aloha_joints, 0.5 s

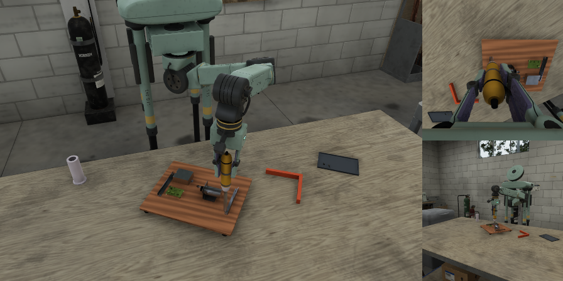R joints -46 105 77 85 75 104 -6, 769 12 207, -1 -3 -100, -59 -80 3, 29. Torso joints 599. Base. Camera 1392 -207 779, -78 22 -58, 28 96 -1
[-0.802, 1.827, 1.339, 1.475, 1.302, 1.811, -0.106, 0.24, 0.599, 0.000, 0.000, 0.000]

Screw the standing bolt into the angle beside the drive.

[-0.820, 1.837, 1.358, 1.491, 1.288, 1.798, -0.102, 0.01, 0.602, 0.000, 0.000, 0.000]
